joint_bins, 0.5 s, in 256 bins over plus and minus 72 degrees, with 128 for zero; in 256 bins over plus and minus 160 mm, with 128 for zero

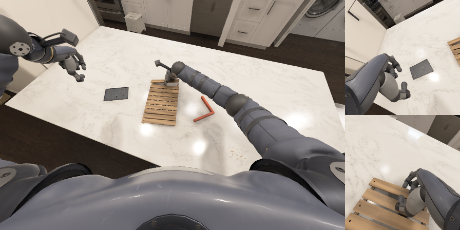R joints 55 10 -65 66 32 -57 69, 662 33 27, -3 38 -92, 99 -13 -8, 12, tips 18 28 106, 18 65 108, 6 45 63, -10 44 56, -22 42 51. L joints 46 68 -24 128 59 -98 53, 469 331 273, 0 0 -100, -98 -21 0, 18, tips 17 -24 106, 17 -70 108, 6 -44 74, -10 -40 66, -22 -39 59. Torso joints 664. Base. Camera 114 -1 595, 46 -1 -89, -2 -100 0

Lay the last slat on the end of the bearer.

126 128 128 126 127 131 128 0 128 128 128 128 128 128 128 128 128 128 128 128 128 128 128 128 128 128 128 128 128 128 47 128 128 128 128 128 128 128 128 128 128 128 128 128 128 128 128 128 128 128
